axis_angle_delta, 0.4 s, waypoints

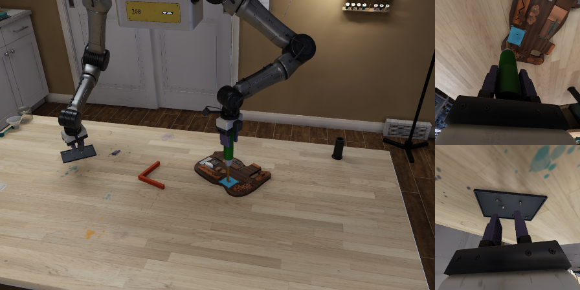R 180 -379 827, -28 -16 -95, 78 -61 -13, 26. L 269 325 997, 0 -1 -100, -89 46 0, 37. Base. Camera 1520 552 1780, -83 -18 -53, -21 98 0

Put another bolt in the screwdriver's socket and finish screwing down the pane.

right position: -0.3 -3.5 -1.6; rotation: -0.77 -0.42 -0.49 8.3
left position: -0.1 0.1 0.1; rotation: -0.83 0.06 0.55 0.4; gripper: 0.0
base: 0.0 0.0 0.0
